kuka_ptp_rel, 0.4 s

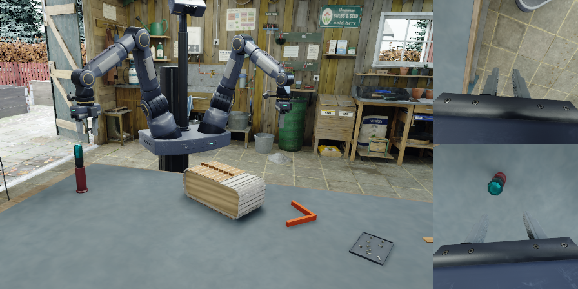R joints -6 14 -75 99 7 59 78, 242 -556 251, 1 0 -100, -54 84 0, 62. L joints -31 26 -49 97 0 60 44, 452 299 253, 0 0 -100, -85 53 0, 24. Torso joints 533. Base. Camera 1524 -759 567, -81 52 -28, 53 85 3

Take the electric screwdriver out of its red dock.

R: PTP_REL {A1 12.72, A2 3.79, A3 4.86, A4 -4.02, A5 5.97, A6 0.48, A7 -9.68}
